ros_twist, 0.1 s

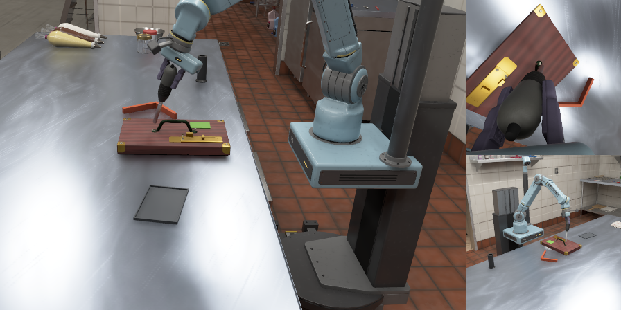R 601 112 214, 40 -7 -91, 81 -43 39, 33. Base. Camera 579 1364 586, -13 -89 -43, -99 11 7

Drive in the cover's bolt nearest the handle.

twist: {linear: {x: -0.046, y: -0.040, z: 0.136}, angular: {x: 0.44, y: 0.29, z: -0.04}}
gripper: {position: 0.000}
cmd_vel: {linear: {x: 0.000, y: 0.000}, angular: {z: 0.00}}
